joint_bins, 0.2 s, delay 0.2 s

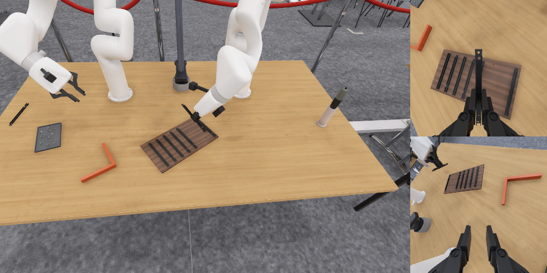R joints -16 -31 -35 153 26 75 -88, 302 -415 962, 26 68 -69, 61 -67 -43, 26. L joints 23 -2 4 137 44 49 -136, 391 52 908, -18 -49 -85, -75 63 -21, 9. Camera 1005 -18 1514, -63 11 -77, 11 99 6

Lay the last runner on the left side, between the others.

121 145 123 117 115 119 132 75 132 128 136 132 92 117 153 0
